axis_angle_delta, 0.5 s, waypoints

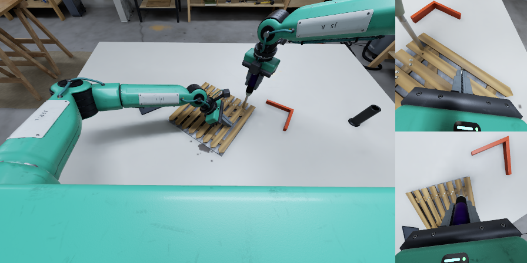R 611 -214 174, 1 0 -100, -64 -77 0, 29. L 512 -134 37, -12 -70 -71, -98 18 0, 2. Base. Camera 123 0 608, 52 0 -86, 1 -100 0

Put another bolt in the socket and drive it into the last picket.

right position: 0.0 0.0 -0.7; rotation: -0.35 0.94 0.04 0.5; gripper: 0.0
left position: 0.0 0.0 -0.4; gripper: 0.0
base: 0.0 0.0 0.0
